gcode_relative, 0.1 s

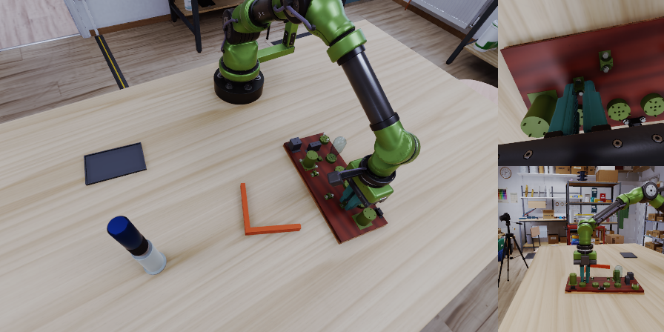R 528 12 31, 0 0 -100, -99 17 0, 12. Camera 622 -380 588, -45 34 -83, 52 85 7

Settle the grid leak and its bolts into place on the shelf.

G91 G1 X0.0 Y0.0 Z0.0 A0.0 B0.0 C0.0 S26.8
